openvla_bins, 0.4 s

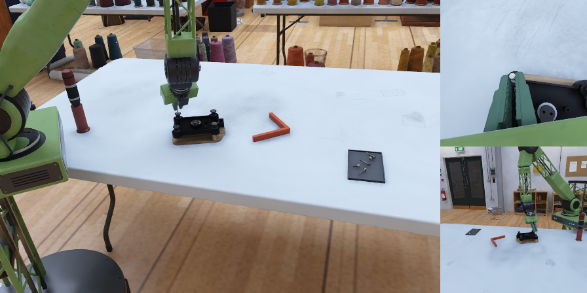R -146 -132 1330, -15 38 91, 92 -29 27, 8. Base. Camera 653, -7 -85 -52

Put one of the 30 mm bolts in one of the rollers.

128 130 129 128 128 128 1 128 128 128
